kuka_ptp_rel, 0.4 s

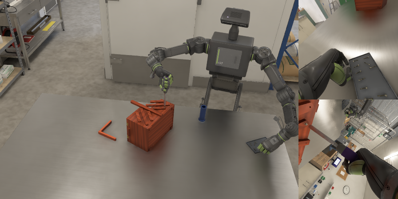R joints 76 55 -52 76 -63 48 50, 671 -284 1131, 97 15 -19, -18 97 -15, 0, tips 36 63 103, 20 36 71, 5 34 70, -9 31 65, -21 38 54. L joints 54 37 -37 45 89 -76 -49, 579 319 783, -20 -21 -96, -72 69 0, 0, tips 18 -36 106, 18 -59 108, 6 -44 74, -10 -40 66, -22 -39 59. Torso joints 368. Base. Camera 1996 96 2090, -76 -27 -60, -34 94 1

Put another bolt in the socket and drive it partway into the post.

R: PTP_REL {A1 -1.27, A2 -0.17, A3 0.13, A4 -0.07, A5 0.30, A6 -0.74, A7 -1.11}
R: SET_little({little_x 0.0, little_y -1.1, little_z 1.1})
L: GRIP(0.7)
